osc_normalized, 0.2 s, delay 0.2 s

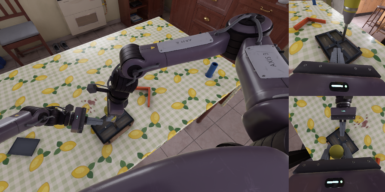R 422 22 166, 8 41 -91, 98 -17 0, 37. L 465 83 39, -22 -86 -46, -97 26 -1, 1. Base. Head -20 55. Camera 122 -24 676, 54 -20 -82, -34 -94 0

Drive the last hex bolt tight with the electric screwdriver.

[0.007, 0.012, 0.052, 0.000, 0.000, 0.000, 1.00, 0.003, 0.001, -0.002, 0.000, 0.000, 0.000, 0.90, 0.000, 0.000, 0.000, 0.000, 0.000]
